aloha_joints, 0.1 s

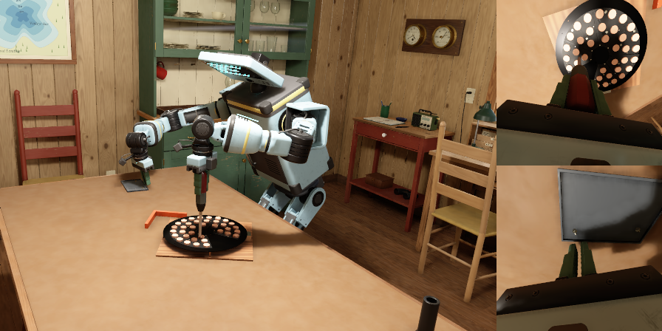R joints 95 39 -78 83 -99 97 31, 519 -266 31, -24 -5 -97, 19 -98 0, 7. L joints 116 51 -78 83 -92 100 -29, 570 361 213, -1 -1 -100, -87 -50 1, 32. Torso joints 396. Base. Camera 1220 1587 719, -54 -79 -29, -84 54 6
[2.029, 0.890, -1.369, 1.443, -1.605, 1.748, -0.500, 0.29, 1.662, 0.687, -1.364, 1.443, -1.732, 1.701, 0.547, 0.07, 0.396, 0.000, 0.000, 0.000]

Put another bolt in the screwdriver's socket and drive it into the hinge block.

[2.026, 0.891, -1.369, 1.449, -1.606, 1.745, -0.496, 0.00, 1.662, 0.688, -1.364, 1.445, -1.732, 1.700, 0.548, 0.08, 0.396, 0.000, 0.000, 0.000]
